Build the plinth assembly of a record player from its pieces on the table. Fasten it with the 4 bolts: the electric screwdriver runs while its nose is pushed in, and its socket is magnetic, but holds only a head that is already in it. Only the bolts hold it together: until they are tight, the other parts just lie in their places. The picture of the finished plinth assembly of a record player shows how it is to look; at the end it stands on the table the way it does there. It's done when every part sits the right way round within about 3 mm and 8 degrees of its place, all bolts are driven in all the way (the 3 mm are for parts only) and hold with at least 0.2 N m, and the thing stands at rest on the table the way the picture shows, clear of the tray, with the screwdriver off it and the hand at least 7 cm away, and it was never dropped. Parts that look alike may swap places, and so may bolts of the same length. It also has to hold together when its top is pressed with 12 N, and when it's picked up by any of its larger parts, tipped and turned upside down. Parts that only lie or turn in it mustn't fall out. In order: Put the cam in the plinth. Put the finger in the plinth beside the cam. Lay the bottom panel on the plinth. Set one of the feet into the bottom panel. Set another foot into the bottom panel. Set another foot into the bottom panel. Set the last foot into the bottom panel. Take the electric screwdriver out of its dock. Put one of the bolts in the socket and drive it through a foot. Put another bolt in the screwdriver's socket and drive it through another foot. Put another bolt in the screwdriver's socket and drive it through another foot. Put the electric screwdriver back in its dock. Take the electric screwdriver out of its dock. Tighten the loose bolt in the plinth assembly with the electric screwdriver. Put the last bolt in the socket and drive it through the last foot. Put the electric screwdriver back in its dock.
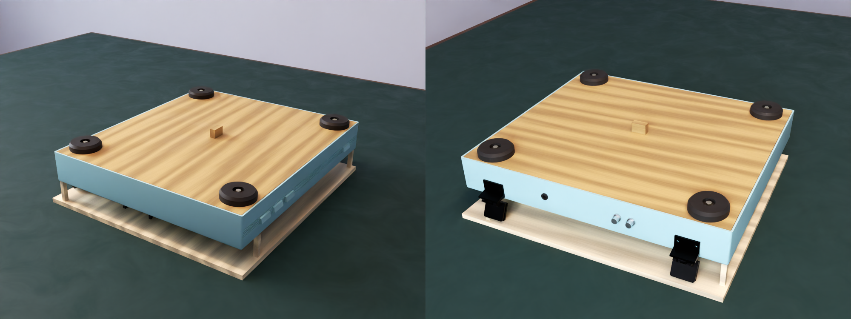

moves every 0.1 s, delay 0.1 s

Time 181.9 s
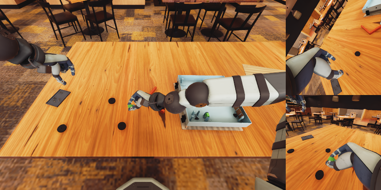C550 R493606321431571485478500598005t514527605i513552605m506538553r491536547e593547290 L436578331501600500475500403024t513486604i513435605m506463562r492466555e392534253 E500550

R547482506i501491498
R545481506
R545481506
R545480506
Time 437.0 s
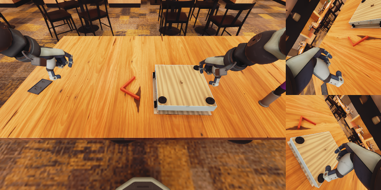C550 R563579333499600500475500597031t513510591i513570591m505537562r491534556e611531257 L436573332501600500474500403031t513491591i513431592m505464562r492466555e392537257 E500550

R519482497
R511490498
R504496498500500500500
hold
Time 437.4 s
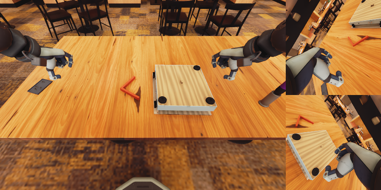C550 R571573332500600500474500597031t513510591i513570591m505537562r491534556e613531253 L436573332501600500474500403031t513491591i513431592m505464562r492466555e392537257 E500550

hold
hold
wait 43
B500496500
B501488500
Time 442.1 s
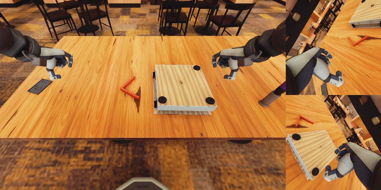C550 R571573332500600500474500597031t513510591i513570591m505537562r491534556e613531252 L436573332501600500474500403031t513491591i513431592m505464562r492466555e392537257 E500550

B503478500
B505468500
B505458500
B506450500
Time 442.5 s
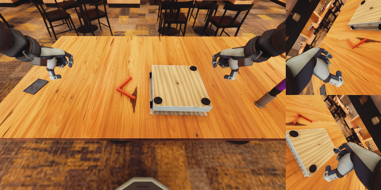C550 R571573332500600500474500597031t513510591i513570591m505537562r491534556e614532253 L436573332501600500474501403031t513491591i513431592m505464562r492466555e393537258 E500550

B507443500
B508438500
B508434500
B508432500
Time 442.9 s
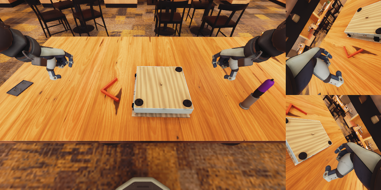C550 R571573332500600500474500597031t513510591i513570591m505537562r491534556e614532253 L436573332501600500474500403031t513491591i513431592m505464562r492466555e392537257 E500550

B508431500
B508432500
B508434500
B508438500
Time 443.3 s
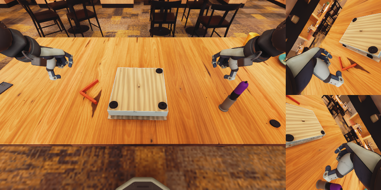C550 R570573332500600500474500597031t513510591i513570591m505537562r491534556e613531252 L436573332501600500474500403031t513491591i513431592m505464562r492466555e392537257 E500550

B507443500
B506450499
B505458499
B505467500
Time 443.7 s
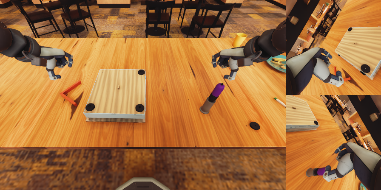C550 R570573332500600500474500597031t513510591i513570591m505537562r491534556e612531252 L436573332500600500474500403031t513491591i513431592m505464562r492466555e391537257 E500550

B503477500
B502487500
hold
hold
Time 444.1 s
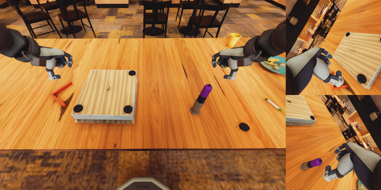C550 R570573332500600500474500597031t513510591i513570591m505537562r491534556e612531252 L435573332500600500474500403031t513491591i513431592m505464562r492466555e391538257 E500550

hold
hold
hold
hold
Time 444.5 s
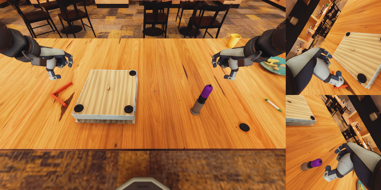C550 R571573332500600500474500597031t513510591i513570591m505537562r491534556e613531252 L436573332501600500474500403031t513491591i513431592m505464562r492466555e392537257 E500550

hold
hold
hold
hold
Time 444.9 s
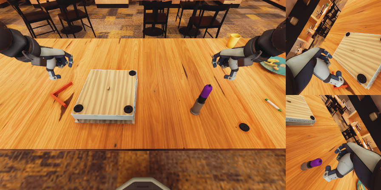C550 R571573332500600500474500597031t513510591i513570591m505537562r491534556e613531252 L436573332501600500474500403031t513491591i513431592m505464562r492466555e392537257 E500550

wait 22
R503499498
R509498496500499500500
R518499492500498500500
R529503487500497500500e517519489
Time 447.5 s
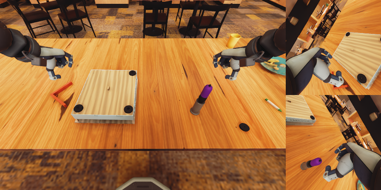C550 R572573332500600500474500596031t513510591i513570591m505537562r491534556e614532252 L436573332501600500474500403031t513491591i513431592m505464562r492466555e392537257 E500550

R537509483500496500500
R540518482500496500500e523535485
R539525482500496500500
R537530484500496500500
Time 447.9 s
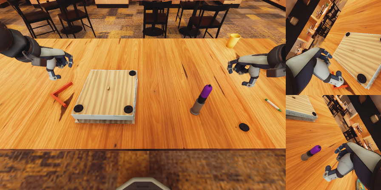C550 R586577326500600500469500595031t513510591i513570591m505537562r491534556e622543246 L436573332501600500474500403031t513491591i513431592m505464562r492466555e392538257 E500550

R535532486500497499500e515544491
R532534487500497499500
R528532488
R520524490500498500500
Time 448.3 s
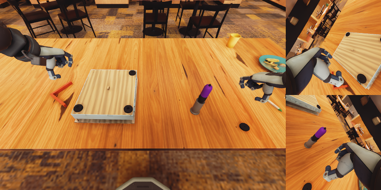C550 R601590320500600500464499593031t513510591i513570591m505537562r491534556e629561241 L436572332501600500474500403031t513491591i513431592m505464562r492466555e392537257 E500550

R513518493
R510516494500499500500
R510516494499499499500
R513520493e501511491
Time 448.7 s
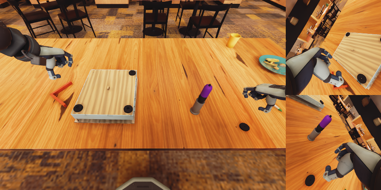C550 R608599317499600501462499592031t513510591i513570591m505537562r491534556e630572238 L436572332501600500474500403031t513491591i513431592m505464562r492466555e392537257 E500550

R518530492500498500500 Le500499501
R521539491e500520483
R520543491500498500500
R517539492500498499500
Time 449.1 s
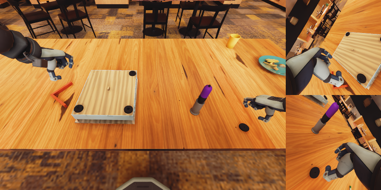C550 R615613314499600500460500591031t513510591i513570591m505537562r491534556e631580233 L436574332501600500474500403031t513491591i513431592m505464562r492466555e391538257 E500550

R512535494
R507528496501499500500
R502521497
R500513499
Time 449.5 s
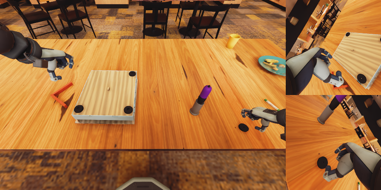C550 R621629312500600500458500591031t513510591i513570591m505537562r491534556e630586228 L436574332501600500474500403031t513491591i513431592m505464562r492466555e391538257 E500550

R499505499
hold
R499499499
hold
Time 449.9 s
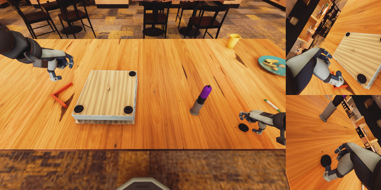C550 R621633312500600500457499590031t513510591i513570591m505537562r491534556e629588227 L436574332501600500474500403031t513491591i513431592m505464562r492466555e391538257 E500550

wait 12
R499500499
R500504499
R501509499
R500512499
R499513500
